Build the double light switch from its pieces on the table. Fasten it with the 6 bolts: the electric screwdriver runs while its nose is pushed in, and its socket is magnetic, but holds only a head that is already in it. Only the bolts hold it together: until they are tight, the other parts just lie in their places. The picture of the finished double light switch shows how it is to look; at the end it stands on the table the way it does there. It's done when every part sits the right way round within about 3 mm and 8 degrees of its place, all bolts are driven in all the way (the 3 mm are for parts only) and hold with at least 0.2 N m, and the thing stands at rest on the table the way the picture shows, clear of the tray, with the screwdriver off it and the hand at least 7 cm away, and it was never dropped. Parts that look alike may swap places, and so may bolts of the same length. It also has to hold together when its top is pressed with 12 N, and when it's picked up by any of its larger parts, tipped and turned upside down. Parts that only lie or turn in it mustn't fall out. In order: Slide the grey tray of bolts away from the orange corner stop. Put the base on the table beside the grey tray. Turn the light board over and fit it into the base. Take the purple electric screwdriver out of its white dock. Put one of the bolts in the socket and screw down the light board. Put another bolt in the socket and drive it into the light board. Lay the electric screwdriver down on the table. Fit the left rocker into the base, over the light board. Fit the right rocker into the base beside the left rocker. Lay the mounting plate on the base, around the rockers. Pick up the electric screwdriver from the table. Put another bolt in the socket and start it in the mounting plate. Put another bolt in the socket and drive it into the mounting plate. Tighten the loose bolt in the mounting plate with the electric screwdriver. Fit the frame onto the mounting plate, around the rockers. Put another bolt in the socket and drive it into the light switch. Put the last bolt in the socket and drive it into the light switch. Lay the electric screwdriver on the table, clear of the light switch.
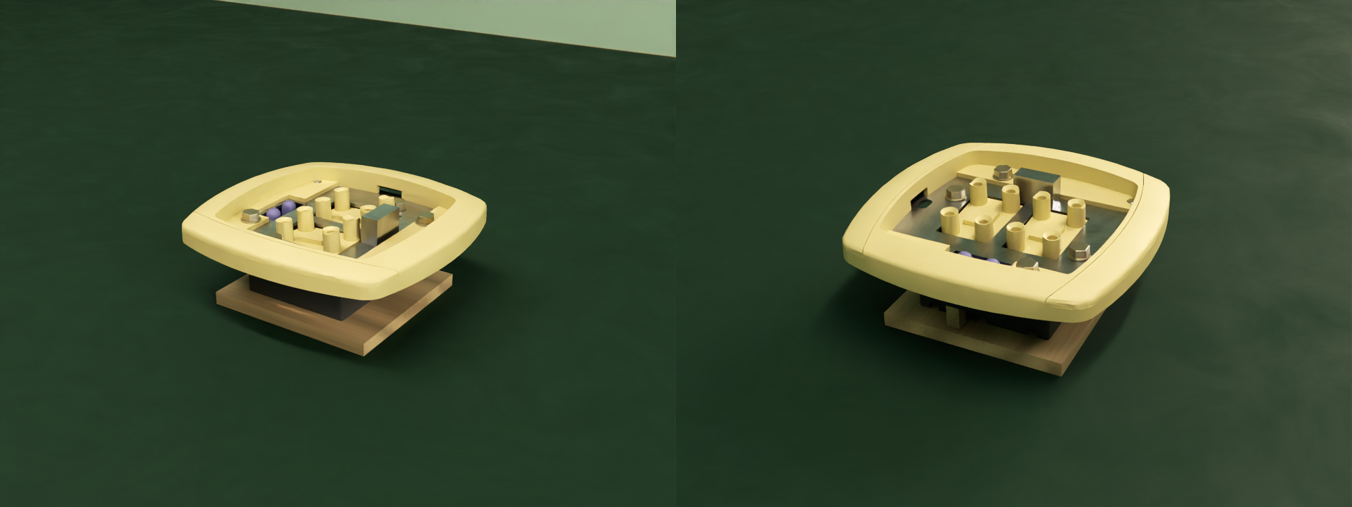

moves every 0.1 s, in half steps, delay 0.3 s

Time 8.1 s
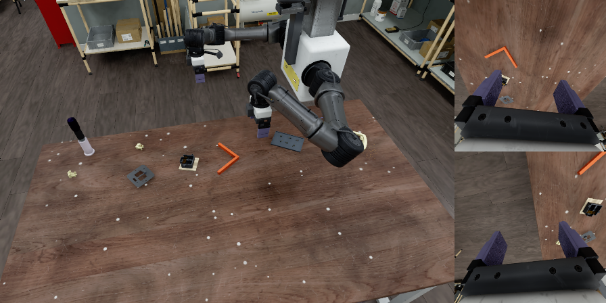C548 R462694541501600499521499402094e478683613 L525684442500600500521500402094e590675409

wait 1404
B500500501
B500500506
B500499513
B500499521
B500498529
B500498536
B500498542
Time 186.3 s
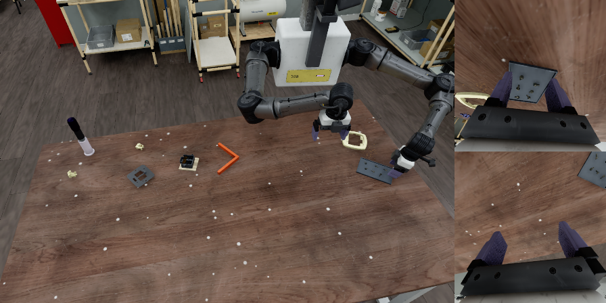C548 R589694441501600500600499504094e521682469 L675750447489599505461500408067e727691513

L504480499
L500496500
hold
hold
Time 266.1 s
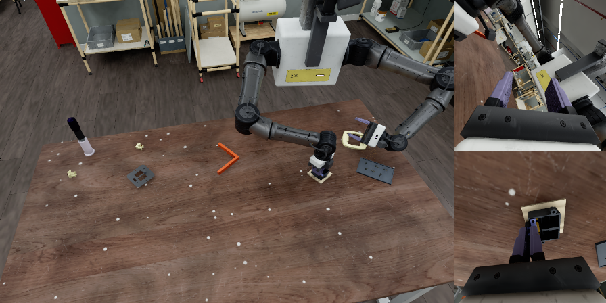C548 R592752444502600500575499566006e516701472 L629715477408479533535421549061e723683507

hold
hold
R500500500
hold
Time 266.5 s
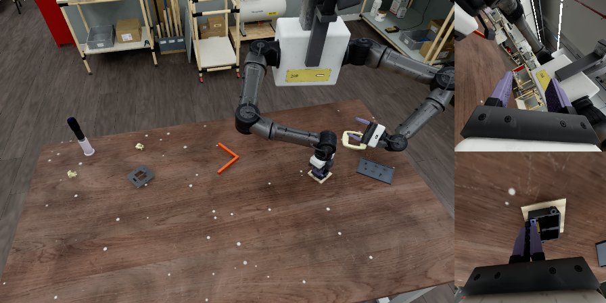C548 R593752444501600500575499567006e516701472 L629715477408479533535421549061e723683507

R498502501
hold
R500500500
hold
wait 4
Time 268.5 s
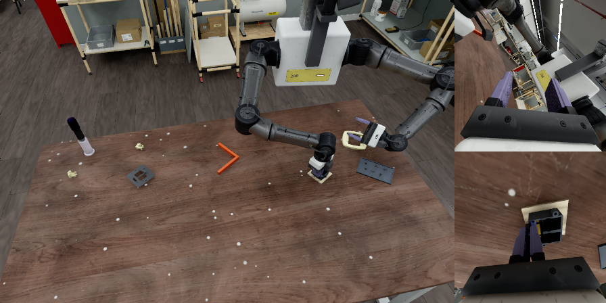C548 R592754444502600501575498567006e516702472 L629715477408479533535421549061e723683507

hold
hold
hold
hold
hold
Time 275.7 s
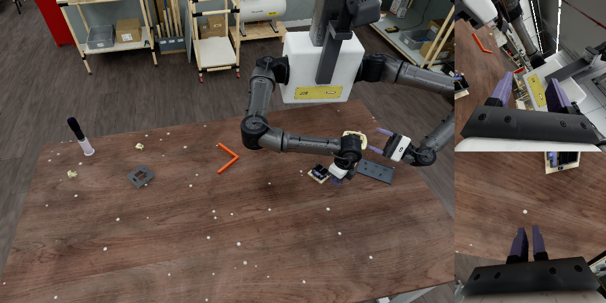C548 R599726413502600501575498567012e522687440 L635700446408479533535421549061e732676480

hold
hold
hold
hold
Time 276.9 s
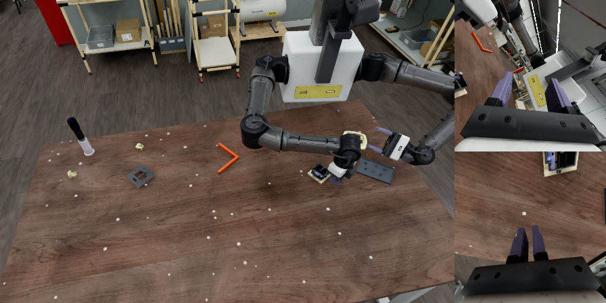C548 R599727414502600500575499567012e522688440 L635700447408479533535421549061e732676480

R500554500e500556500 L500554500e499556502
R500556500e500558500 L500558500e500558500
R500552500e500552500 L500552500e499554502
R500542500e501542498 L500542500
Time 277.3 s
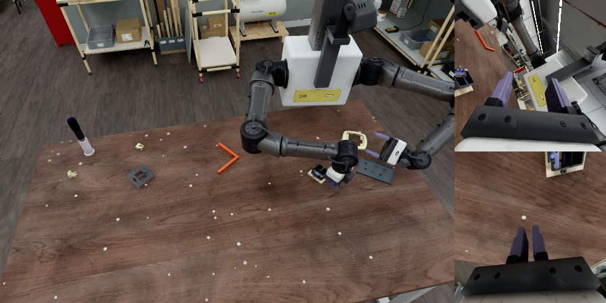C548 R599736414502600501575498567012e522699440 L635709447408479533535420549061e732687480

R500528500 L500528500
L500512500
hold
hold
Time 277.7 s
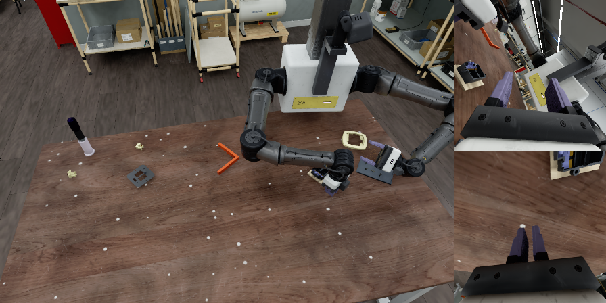C548 R599747414502600501575499567012e522708441 L635720447408479533535421549061e732697480

hold
hold
hold
hold
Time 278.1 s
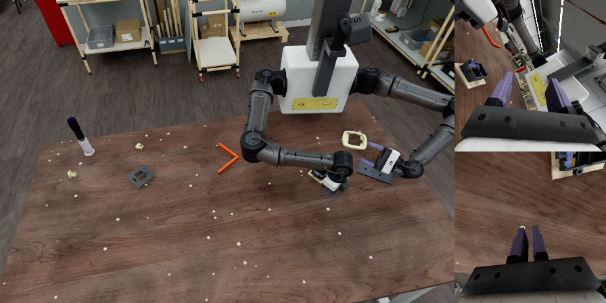C548 R599747414502600500575499567012e522708441 L635721447408479533535421549061e732697480

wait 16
R496500501500500500540
R487498500498500499540
R470496502496502499540
R448494506492504500540
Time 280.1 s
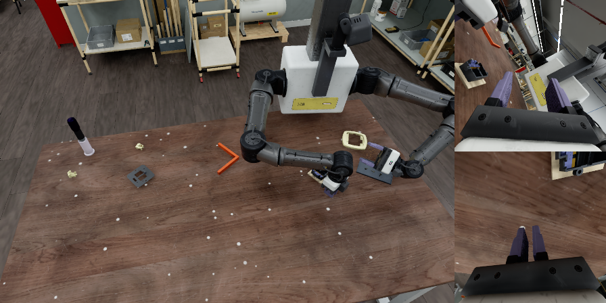C548 R599747414502600500575499567012e521708441 L635721447408479533535421549061e732697480

R429494506490504499540
R413490506487504500532
R404490507485504502500
R402490509484504504500
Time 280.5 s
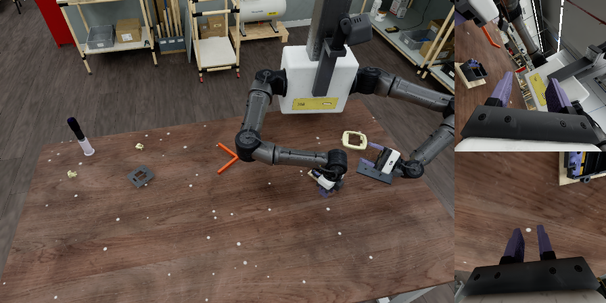C548 R590746415502600496576501565035e510708443 L635721447408479533535421549061e732697480

R404490509486504504500e416486544
R404490509488504507500
R404492509488502507500
R404492509487502509500
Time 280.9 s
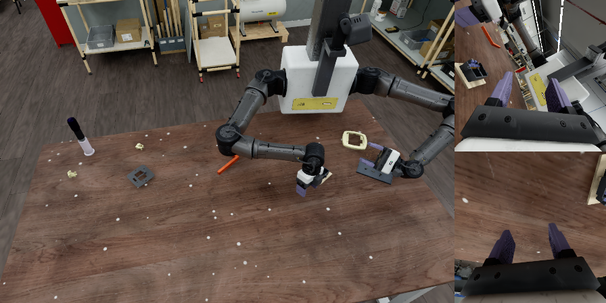C548 R570744417500599485578509562062e491706452 L635721447408479533535421549061e732696480

R402488509488502511500
R402488509490502512500
R401488511490500512500
R400488513490500514500
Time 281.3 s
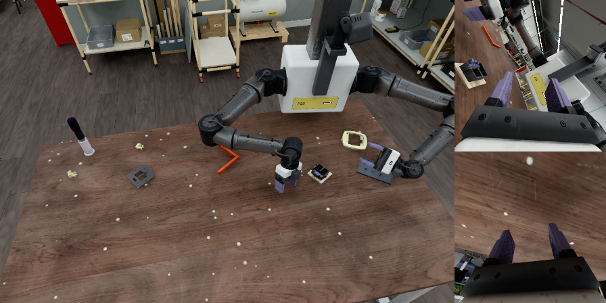C548 R548742419495597475578520559062e475704464 L635721447408479533535421549061e732696480

R400490515490502514500
R400492515491500516500
R402492515493500517500
R402490515493500517500
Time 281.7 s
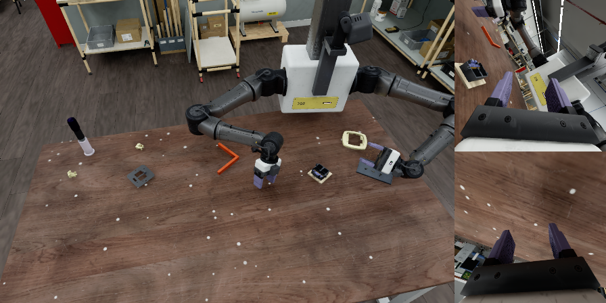C548 R527739421486593467576532557062e462702479 L635721447408479533535421549061e732696480

R403490518493500517500
R400492521495500517500
R400492523496498520500
R401490525496498520500
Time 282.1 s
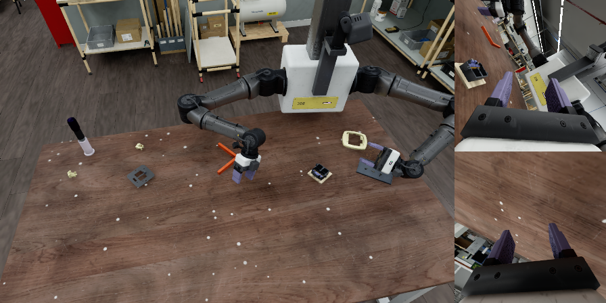C548 R505737425475589462571544555062e453701496 L635721447408479533535421549061e732696480

R405488526496498520500
R405488526498498520500
R404490528500500523500e488502569
R404490528500498523500
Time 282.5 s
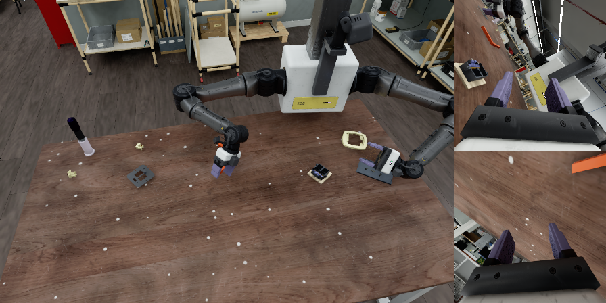C548 R484735430463583459563555554062e447700513 L635721447408479533535421549061e732696480

R404490530502498523500
R403488532503498524500e497500566
R405488533503498524500
R405488533503498524500e502502559
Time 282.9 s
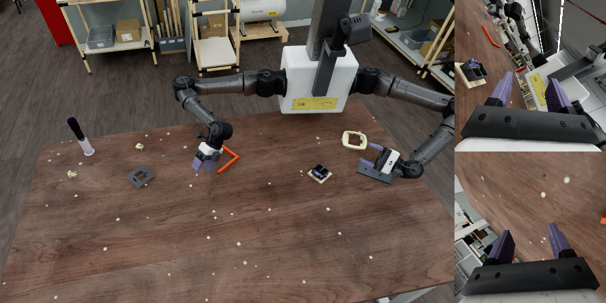C548 R463733436450576458552565555062e445699529 L635721447408479533535421549061e732697480

R406488535505498524500 Le499494498
R408488538507496527500e506498552
R408488538509496528500 Le499496498
R408488538511498526500e507504542
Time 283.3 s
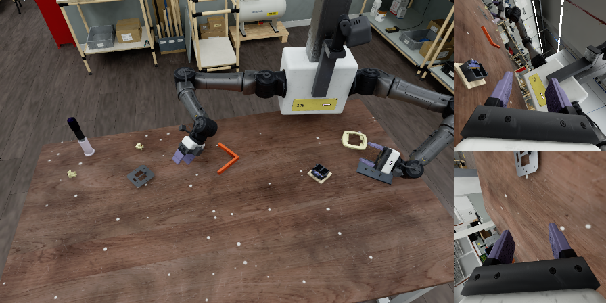C548 R442731443438567459539571558062e446698542 L635721447408479533535421549061e732697480

R406486537513498527500
R408490538515498527500
R410486538514498529500e506492529
R409488540516496530500
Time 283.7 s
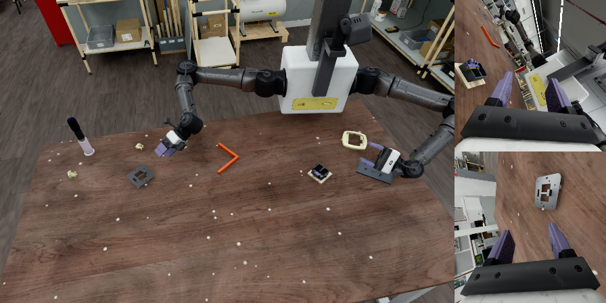C548 R422728452427557462523573565062e447698551 L635721447408479533535421549061e732698480

R412488539517496528500
R414488539519498526500
R417486536519498526500e504496509
R419486535519498526500 Le499496498
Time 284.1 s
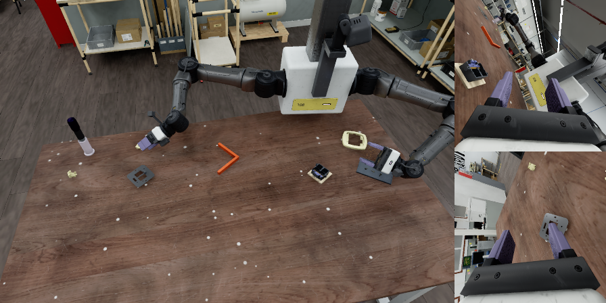C548 R402725460417544466506567574062e449696557 L635721447408479533535421549061e732697480

R421486535522500525500e499496502
R423488534524500524500
R426492533524500524500
R428488533524500524500
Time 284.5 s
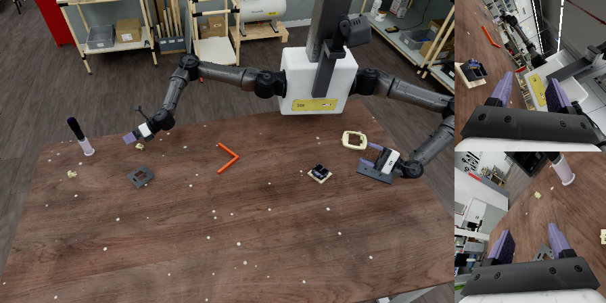C548 R384722468410531471492555583062e449694558 L635720447408479533535421549061e732697480

R428488531525500522500
R430488532525500522500e496502484
R431488530525500522500
R431488528525502520500
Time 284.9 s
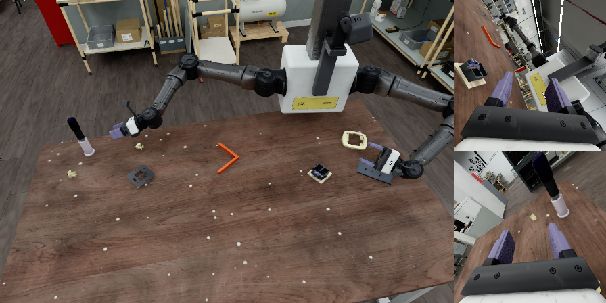C548 R367720475405520476484536592062e448693556 L635721447408479533535421549061e732697480

R436488527526502518500
R444492521525502516500
R455492518519502514500
R470496510512500510500
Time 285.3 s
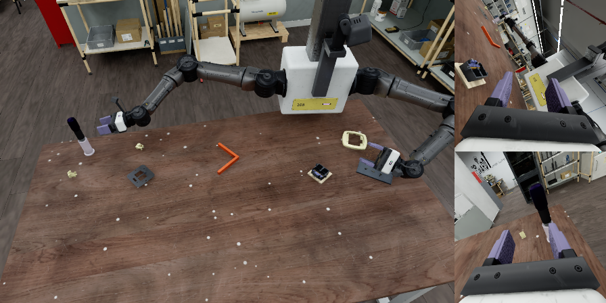C548 R352718482403509479481514597062e447693551 L635721447408479533535421549061e732697480

R483498508507500504500
hold
hold
hold
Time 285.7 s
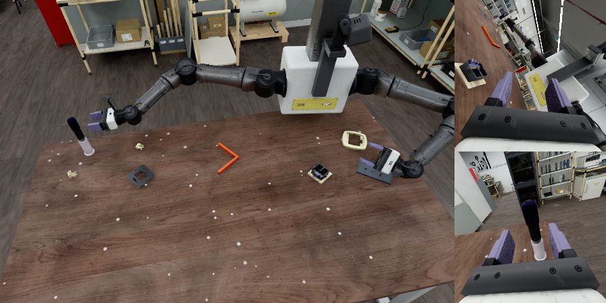C548 R343717485402503480480500598062e447694547 L635721447408479533535421549061e732697480

hold
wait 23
R494500498
R485500496
R473502492
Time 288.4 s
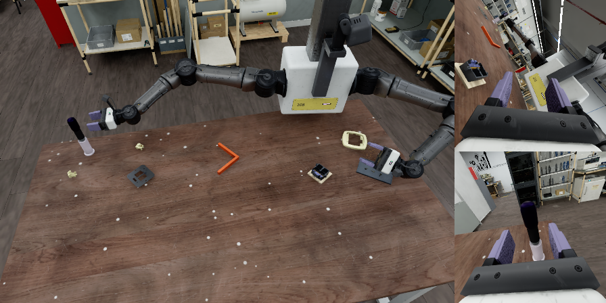C548 R343717486402503481481499598062e447694547 L635721447408479533535421549061e732697480

R461502491
R455502489
R455500489
R459500490
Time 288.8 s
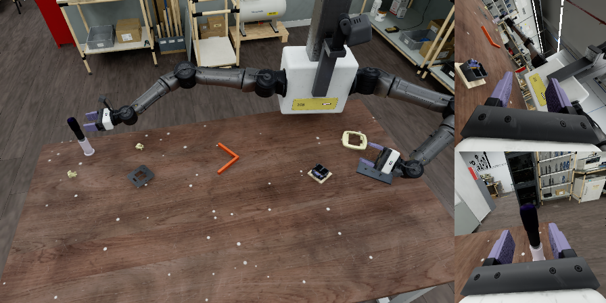C548 R337717484402503481480499598062e446697540 L635721447408479533535421549061e732697480

R463500491
R469500493
R481502494
R494502498498502499500e516528430
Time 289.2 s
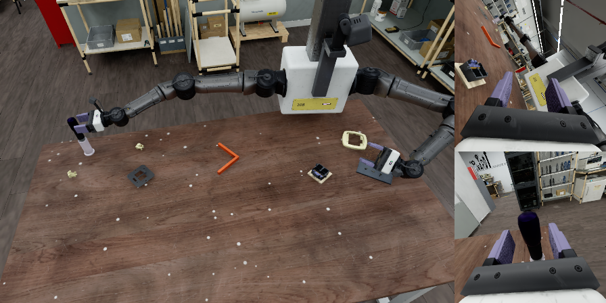C548 R328717482402503480480499598062e446703524 L635721447408479533535421549061e732697480

hold
hold
R499500502
hold
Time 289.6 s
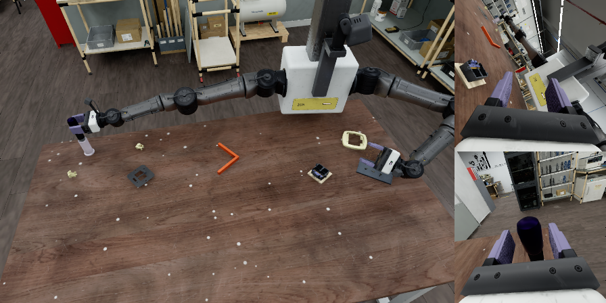C548 R325717481402504481481500598062e448709510 L635721446408479533535421550061e732697480

hold
R501500498500500500460
R500500500500500500460
R500500500500500500460
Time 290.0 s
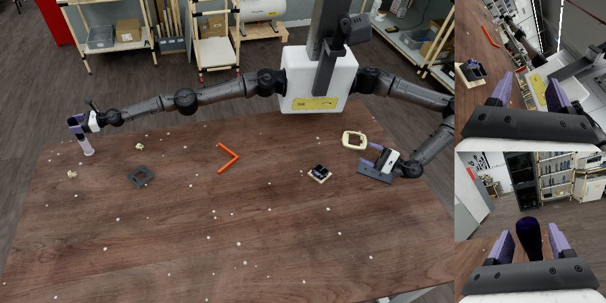C548 R325717482402504481481500598062e448709510 L635721447408479533535421549061e732697480

hold
R500500500
R500500500500500500460
R500500500500500500460
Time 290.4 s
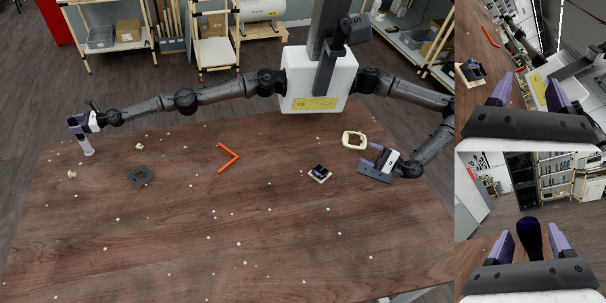C548 R325717481402504481481500598055e448709510 L635721447408479533535421549061e732697480

R500500500500500500462
hold
R501500498
hold
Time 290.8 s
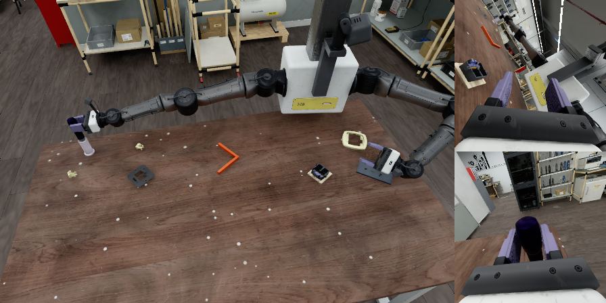C548 R325717482402504481481500598037e448709510 L635721447408479533535421549061e732697480

hold
hold
hold
hold
hold
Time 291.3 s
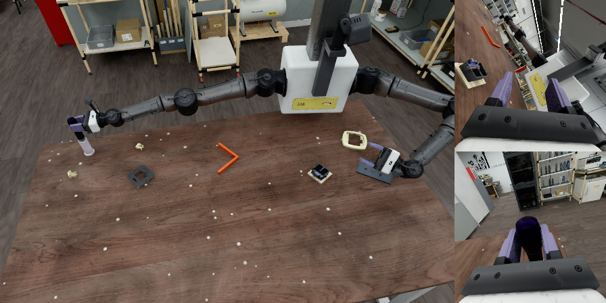C548 R325717482402503481481499598037e449709510 L635721447408479533535421549061e732697480

hold
hold
hold
hold
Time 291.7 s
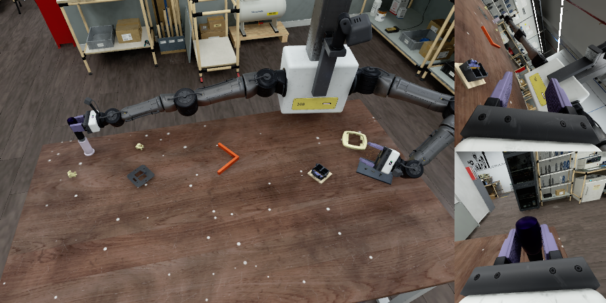C548 R325717482402503481481499598037e449709510 L635721447408479533535421549061e732697480

hold
hold
hold
hold
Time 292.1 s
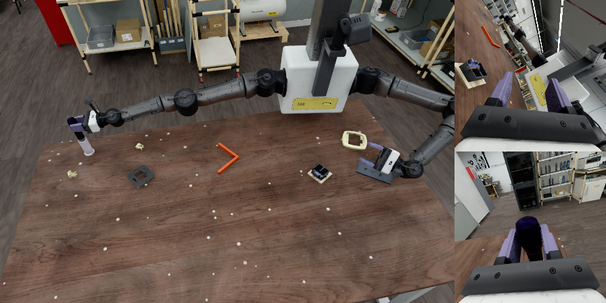C548 R325717482402503482482499598037e448709510 L635721447408479533535421549061e732697480

hold
hold
hold
hold
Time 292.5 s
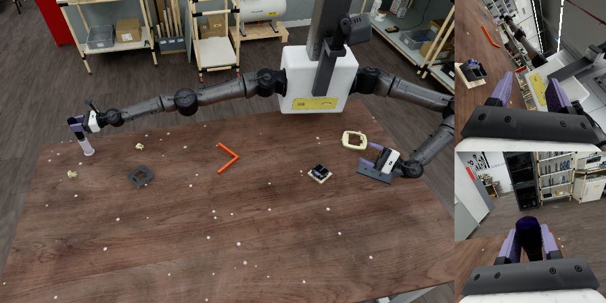C548 R325717482402503482481499598037e448709510 L635721447408479533535421549061e732697480

hold
hold
hold
hold
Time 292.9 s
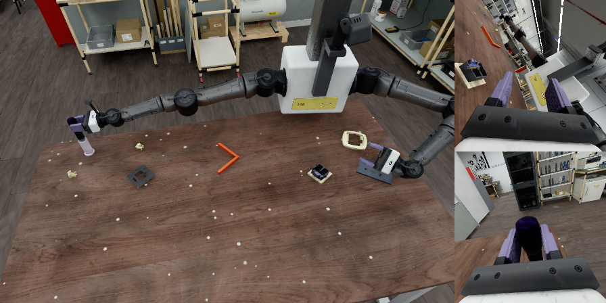C548 R325717482402503481481499598037e448709510 L635721447408479533535421549061e732697480

hold
hold
hold
hold
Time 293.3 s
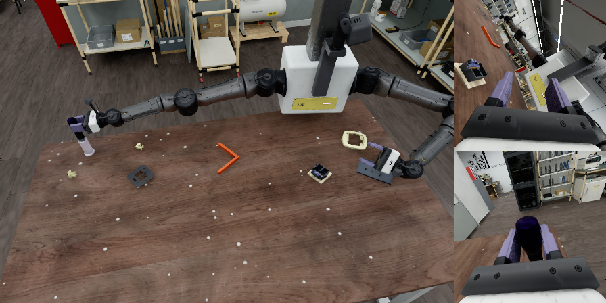C548 R325717482402503481481499598037e448709510 L635721447408479533535421549061e732697480

hold
hold
hold
hold
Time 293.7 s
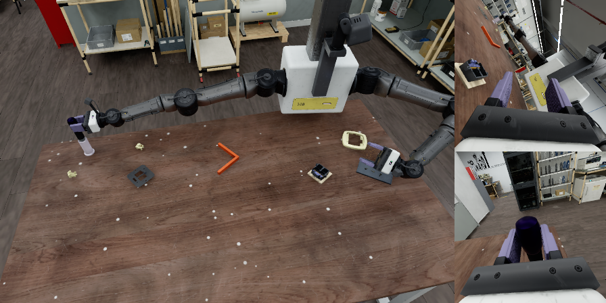C548 R325717482402503481481499598037e448709510 L635721447408479533535421549061e732697480

hold
hold
hold
hold
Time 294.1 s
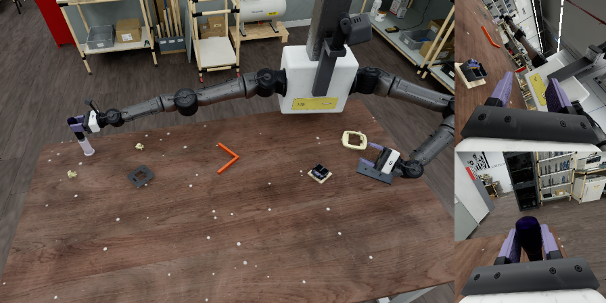C548 R325717482402503482481499598037e448709510 L635721447408479533535421549061e732697480

hold
hold
hold
hold
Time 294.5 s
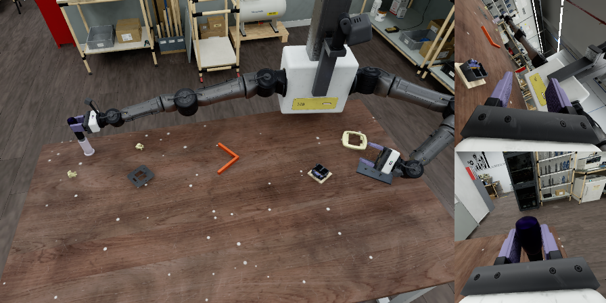C548 R325717482402503482482499598037e448709510 L635721447408479533535421549061e732697480

hold
hold
hold
R501496498
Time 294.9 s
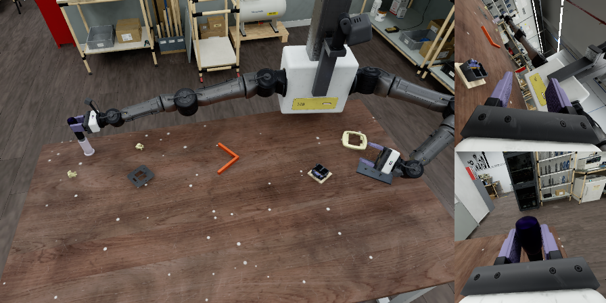C548 R325717482402503481481499598037e448709510 L635721447408479533535421549061e732697480

R501490498
R499478498e496484515
R499460498e486466548
R500442500499500502500
